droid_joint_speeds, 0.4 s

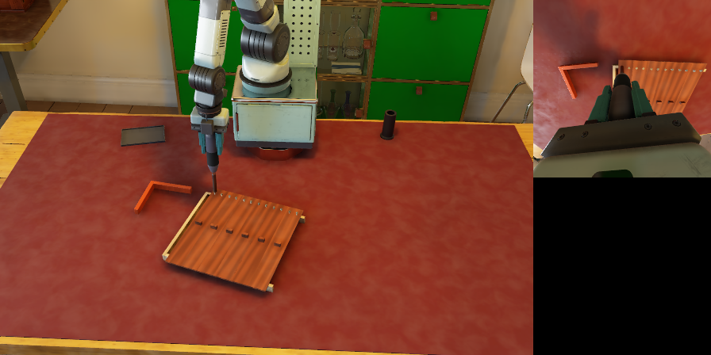R joints 25 22 0 139 -1 20 -19, 286 -165 190, 1 -1 -100, 8 100 -1, 34. Camera 1525 58 1129, -77 -4 -64, -5 100 -1

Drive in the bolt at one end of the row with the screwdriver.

[0.00, 0.03, 0.00, 0.01, 0.00, -0.03, 0.00, 0.99]
